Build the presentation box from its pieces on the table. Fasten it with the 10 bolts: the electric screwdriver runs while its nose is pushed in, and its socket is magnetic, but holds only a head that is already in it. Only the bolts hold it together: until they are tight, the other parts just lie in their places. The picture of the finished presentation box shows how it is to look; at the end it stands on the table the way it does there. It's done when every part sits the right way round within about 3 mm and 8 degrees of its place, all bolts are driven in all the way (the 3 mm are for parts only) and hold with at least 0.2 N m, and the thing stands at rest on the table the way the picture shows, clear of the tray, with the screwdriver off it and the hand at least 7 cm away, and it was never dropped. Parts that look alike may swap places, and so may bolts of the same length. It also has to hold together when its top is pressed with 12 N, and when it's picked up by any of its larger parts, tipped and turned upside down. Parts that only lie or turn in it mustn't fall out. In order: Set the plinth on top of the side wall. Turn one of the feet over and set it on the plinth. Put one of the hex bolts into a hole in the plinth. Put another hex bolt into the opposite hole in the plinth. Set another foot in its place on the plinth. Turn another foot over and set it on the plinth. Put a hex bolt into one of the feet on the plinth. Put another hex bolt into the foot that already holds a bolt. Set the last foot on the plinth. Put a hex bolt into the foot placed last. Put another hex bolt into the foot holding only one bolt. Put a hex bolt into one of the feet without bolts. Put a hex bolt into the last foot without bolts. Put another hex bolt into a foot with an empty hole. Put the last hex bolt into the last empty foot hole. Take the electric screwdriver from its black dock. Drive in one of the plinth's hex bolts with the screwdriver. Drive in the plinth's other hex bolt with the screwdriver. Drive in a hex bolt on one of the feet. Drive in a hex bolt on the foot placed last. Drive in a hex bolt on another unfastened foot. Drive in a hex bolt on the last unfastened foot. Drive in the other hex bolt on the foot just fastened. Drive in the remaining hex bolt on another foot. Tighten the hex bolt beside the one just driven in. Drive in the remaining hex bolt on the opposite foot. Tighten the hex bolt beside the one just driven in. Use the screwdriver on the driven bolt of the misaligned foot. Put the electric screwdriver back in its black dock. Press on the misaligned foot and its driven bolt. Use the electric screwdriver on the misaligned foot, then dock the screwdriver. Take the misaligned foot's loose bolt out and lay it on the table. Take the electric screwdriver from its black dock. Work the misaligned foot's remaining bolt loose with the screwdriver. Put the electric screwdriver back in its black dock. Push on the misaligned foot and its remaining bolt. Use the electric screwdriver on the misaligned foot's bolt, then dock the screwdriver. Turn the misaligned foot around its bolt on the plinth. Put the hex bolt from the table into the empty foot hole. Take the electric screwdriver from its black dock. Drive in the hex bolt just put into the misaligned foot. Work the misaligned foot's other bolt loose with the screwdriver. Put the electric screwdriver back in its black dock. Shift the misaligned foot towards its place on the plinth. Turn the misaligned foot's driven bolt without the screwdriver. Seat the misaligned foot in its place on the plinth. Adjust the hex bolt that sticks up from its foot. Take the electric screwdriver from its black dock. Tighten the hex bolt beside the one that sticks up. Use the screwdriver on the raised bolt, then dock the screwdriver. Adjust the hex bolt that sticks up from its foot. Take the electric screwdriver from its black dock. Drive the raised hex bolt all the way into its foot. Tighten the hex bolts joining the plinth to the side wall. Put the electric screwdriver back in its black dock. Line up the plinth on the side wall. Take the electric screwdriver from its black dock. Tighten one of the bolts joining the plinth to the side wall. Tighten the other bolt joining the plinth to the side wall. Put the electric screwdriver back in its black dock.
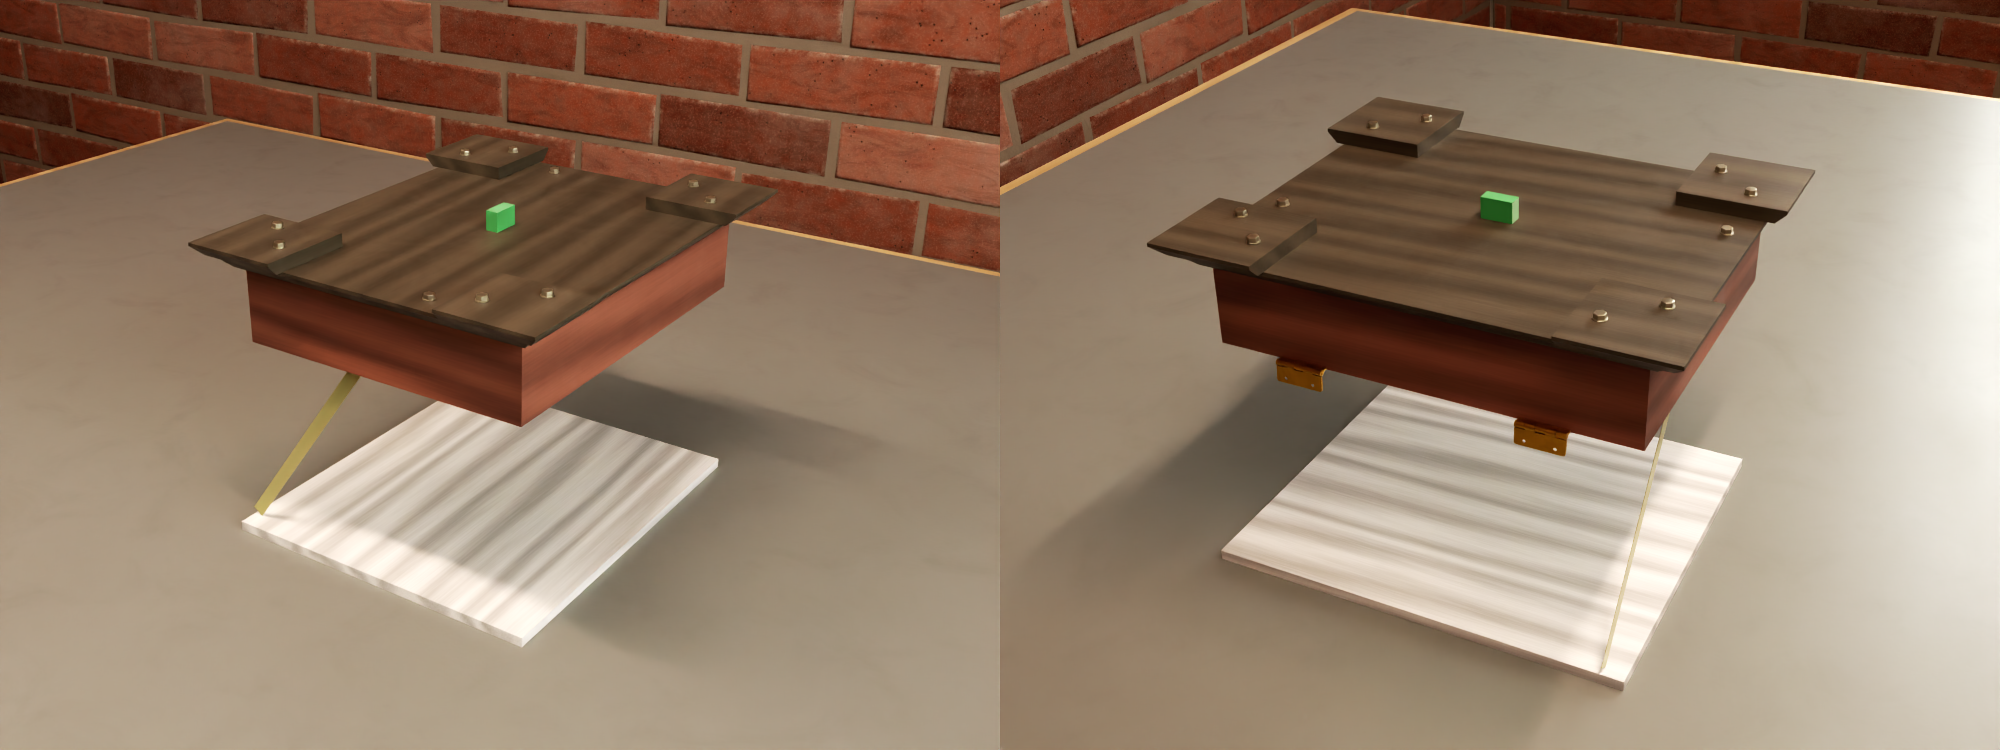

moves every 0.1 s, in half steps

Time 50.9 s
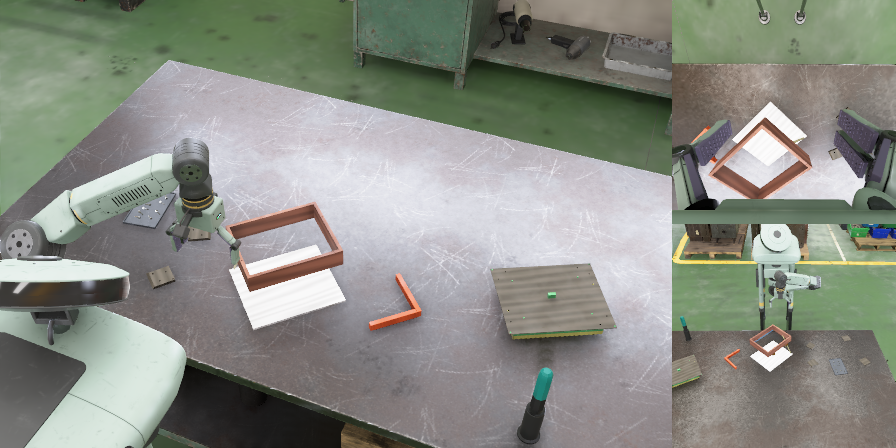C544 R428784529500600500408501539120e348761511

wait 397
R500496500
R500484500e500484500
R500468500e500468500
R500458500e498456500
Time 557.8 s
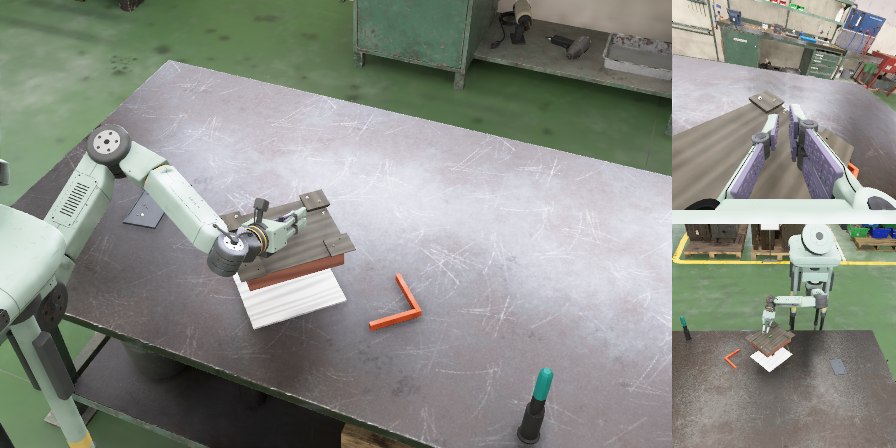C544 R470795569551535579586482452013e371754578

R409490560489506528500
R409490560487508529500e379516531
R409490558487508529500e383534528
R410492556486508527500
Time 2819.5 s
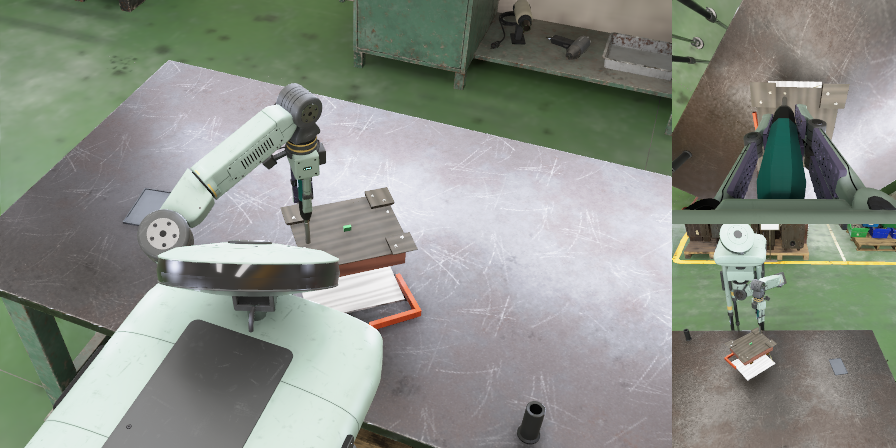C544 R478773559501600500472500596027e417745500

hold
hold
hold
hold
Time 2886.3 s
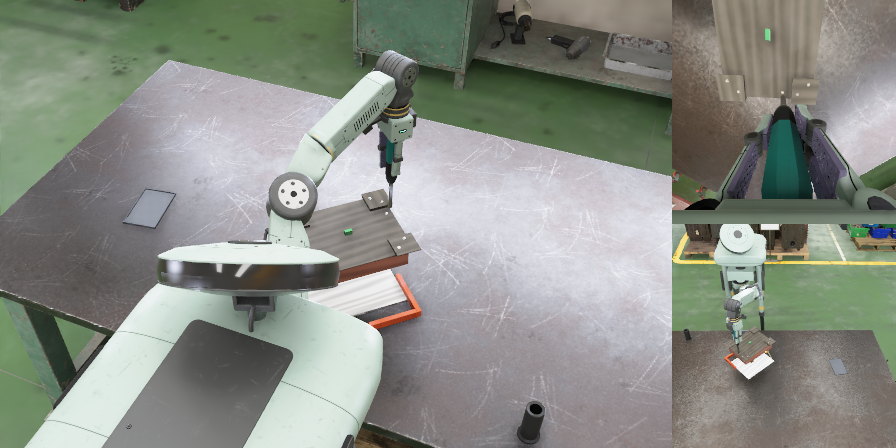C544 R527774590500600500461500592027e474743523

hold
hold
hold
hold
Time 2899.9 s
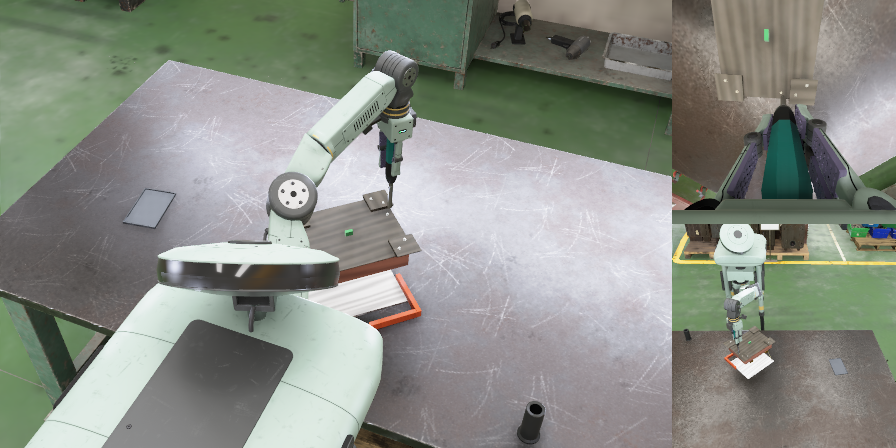C544 R527774590500600500461500592027e474743523

hold
hold
hold
hold
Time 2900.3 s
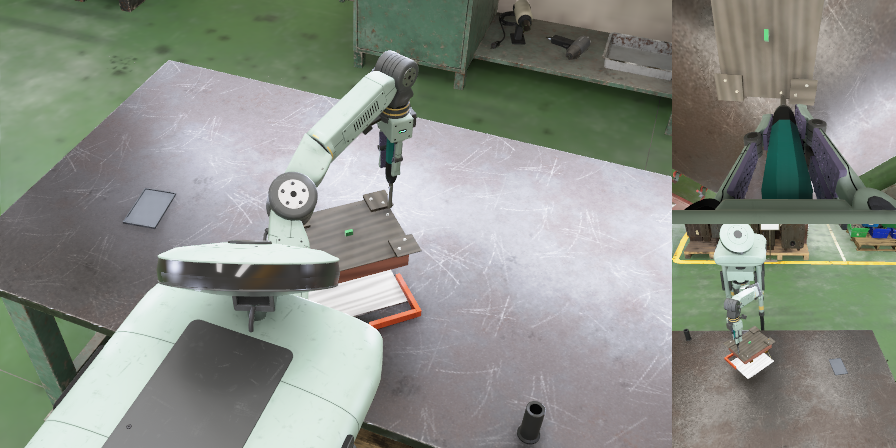C544 R527774590500600500461500592027e474743523

hold
hold
hold
hold
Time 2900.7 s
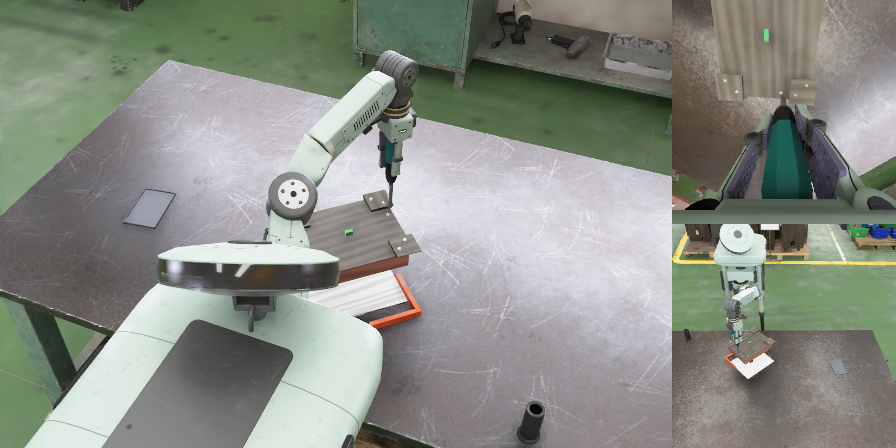C544 R527774590500600500461500592027e474743523

hold
hold
hold
hold
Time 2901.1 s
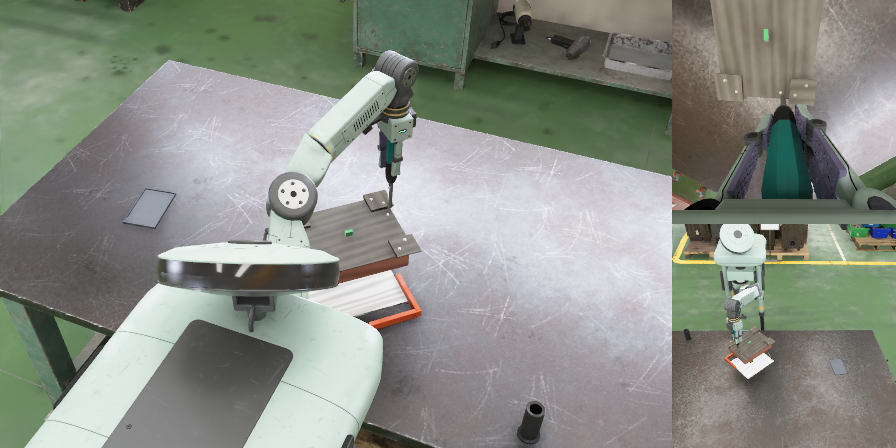C544 R527774590500600500461500592027e474743523

hold
hold
hold
hold
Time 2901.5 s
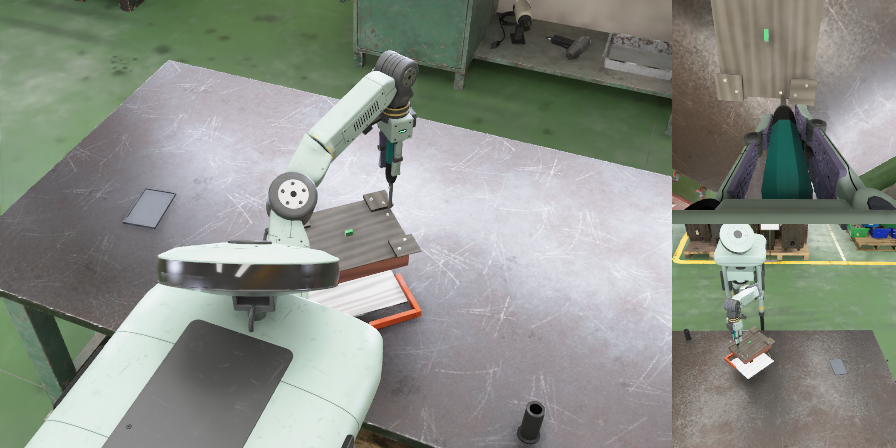C544 R527774590500600500461500592027e474743523

hold
hold
hold
hold
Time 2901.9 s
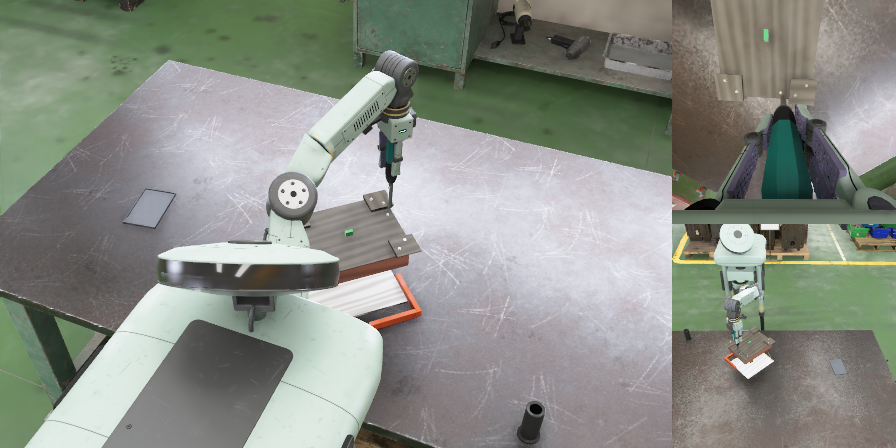C544 R527774590500600500461500592027e474743523

hold
hold
hold
hold
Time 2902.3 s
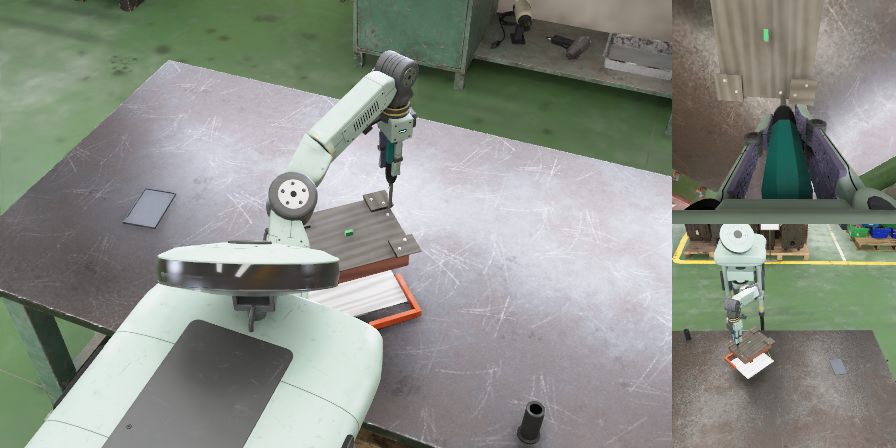C544 R527774590500600500461500592027e474743523

hold
hold
hold
hold
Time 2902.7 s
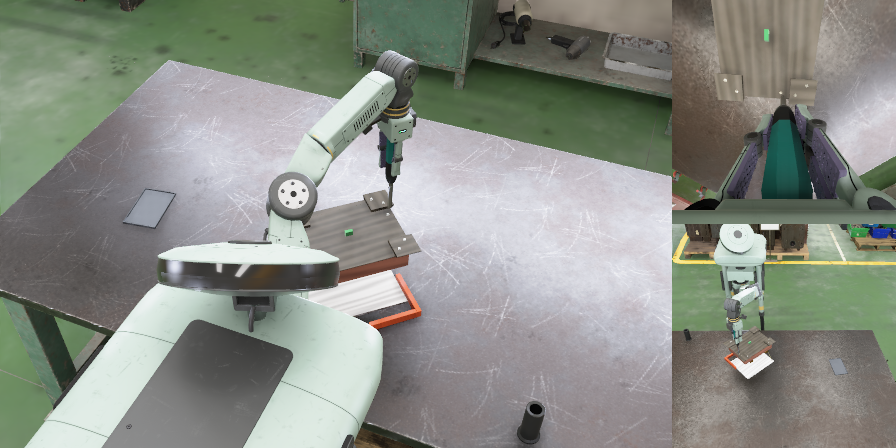C544 R527774590500600500461500592027e474743523

hold
hold
hold
hold
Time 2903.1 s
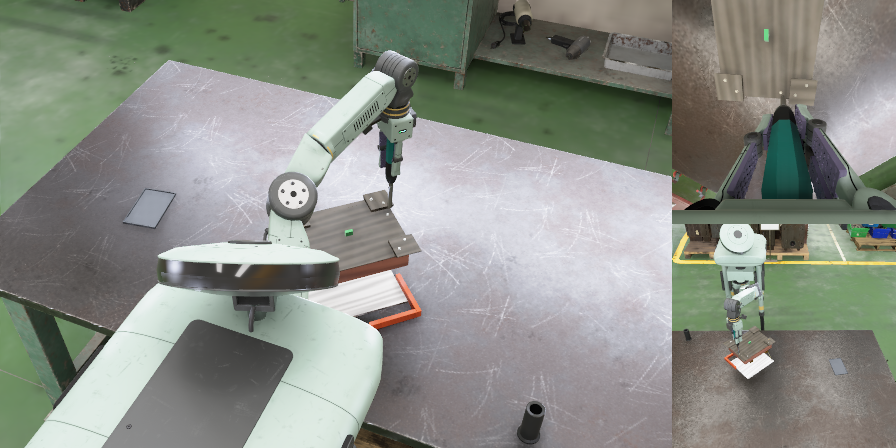C544 R527774590500600500461500592027e474743523

hold
hold
hold
hold
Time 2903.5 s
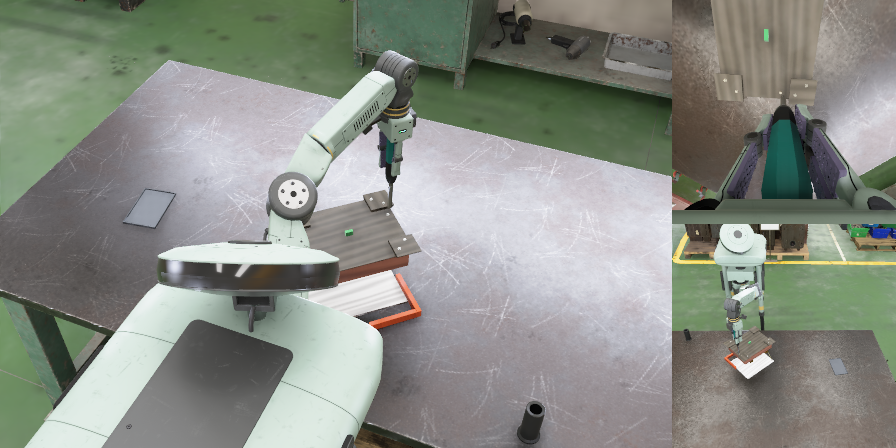C544 R527774590500600500461500592027e474743523

hold
hold
hold
hold
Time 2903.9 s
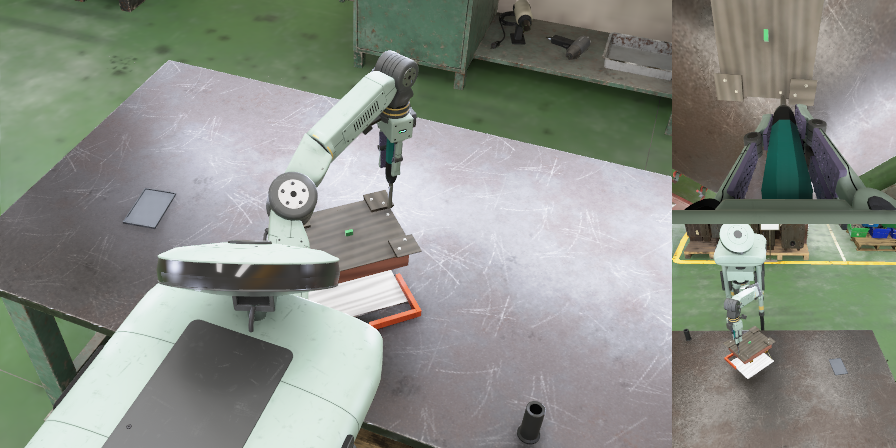C544 R527774590500600500461500592027e474743523

hold
hold
hold
hold
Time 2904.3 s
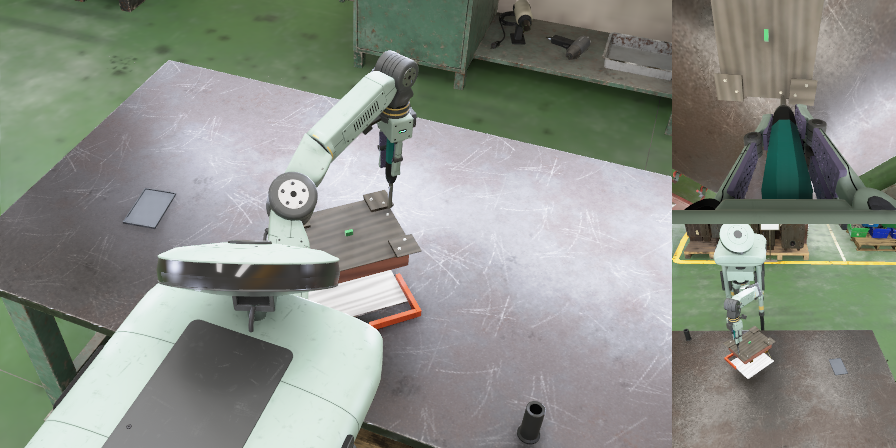C544 R527774590500600500461500592027e474743523

hold
hold
hold
hold
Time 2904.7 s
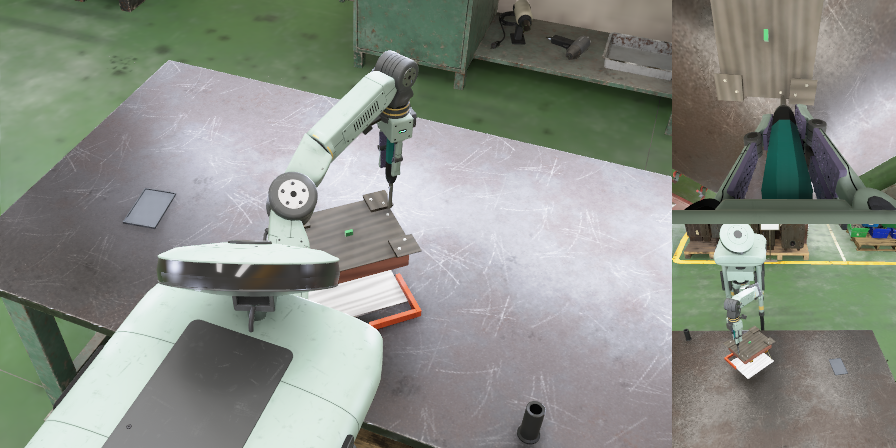C544 R527774590500600500461500592027e474743523

hold
hold
hold
hold
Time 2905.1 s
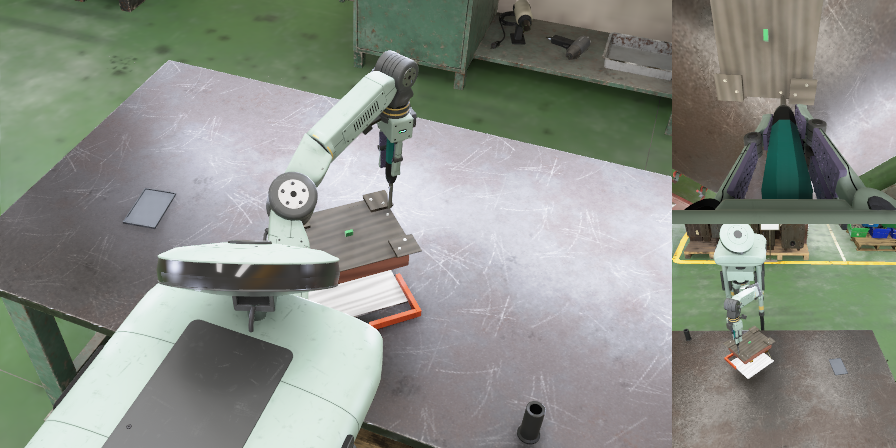C544 R527774590500600500461500592027e474743523

hold
hold
hold
hold
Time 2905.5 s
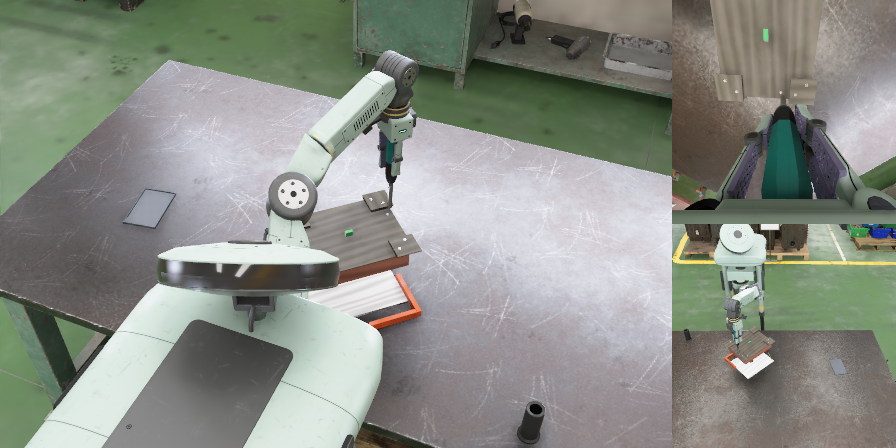C544 R527774590500600500461500592027e474743523

hold
hold
hold
hold
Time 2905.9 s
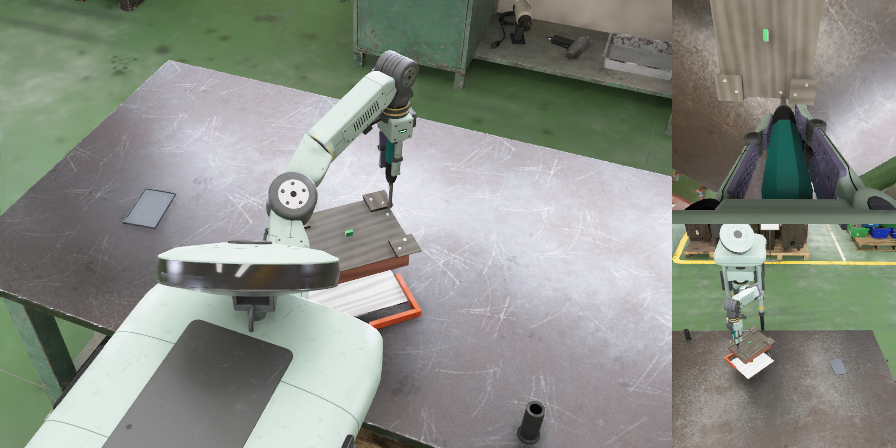C544 R527774590500600500461500592027e474743523

hold
hold
hold
hold
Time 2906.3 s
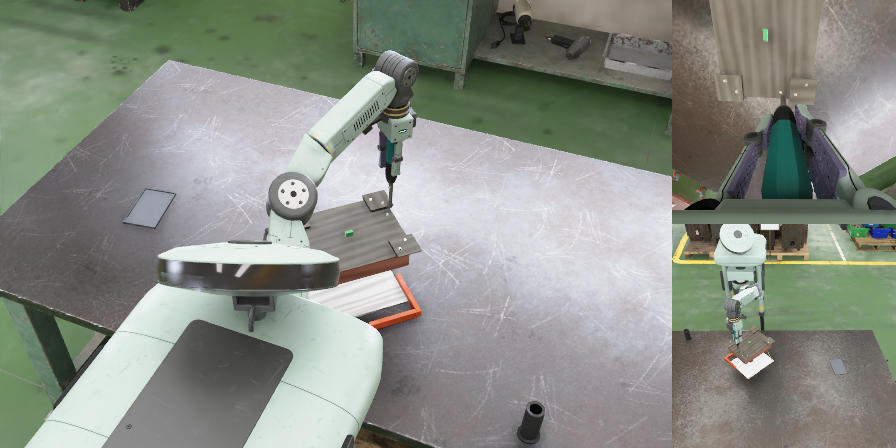C544 R527774590500600500461500592027e474743523

hold
hold
hold
hold
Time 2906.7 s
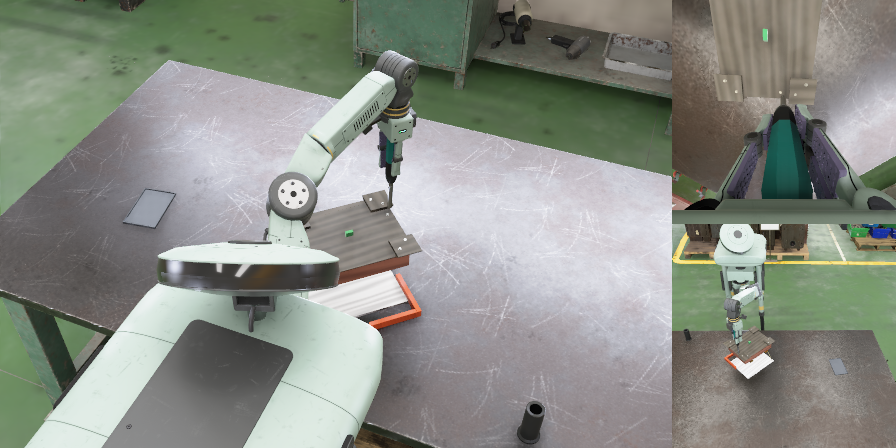C544 R527774590500600500461500592027e474743523

hold
hold
hold
hold
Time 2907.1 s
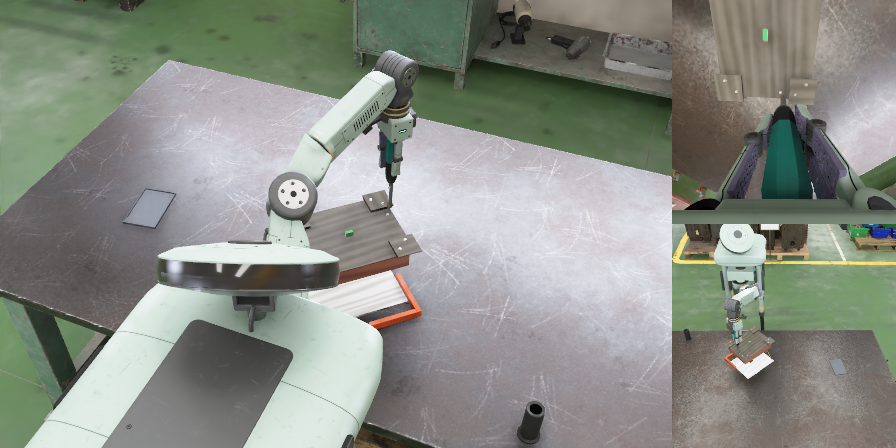C544 R527774590500600500461500592027e474743523

hold
hold
hold
hold
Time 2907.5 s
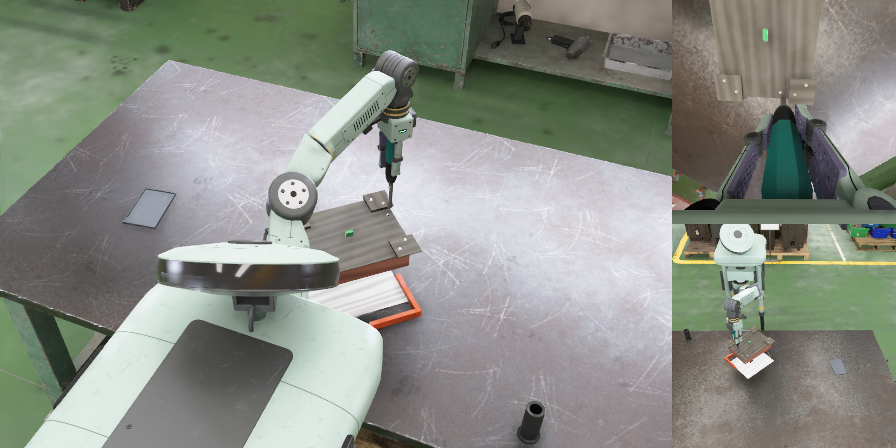C544 R527774590500600500461500592027e474743523

hold
hold
hold
hold
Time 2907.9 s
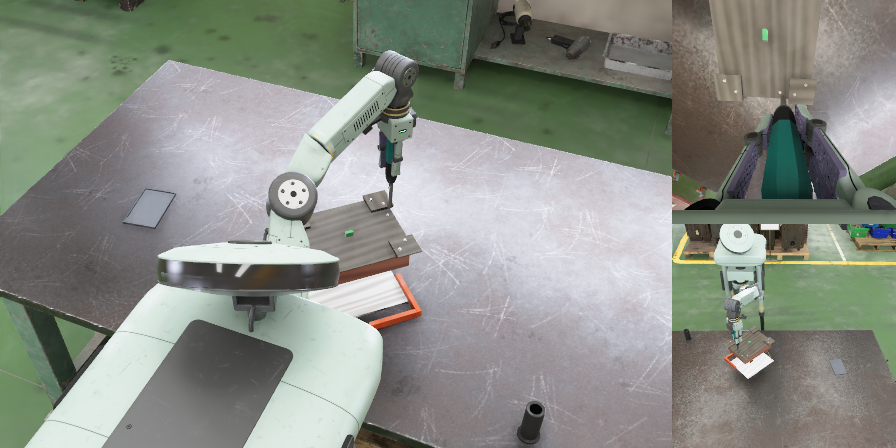C544 R527774590500600500461500592027e474743523

hold
hold
hold
hold
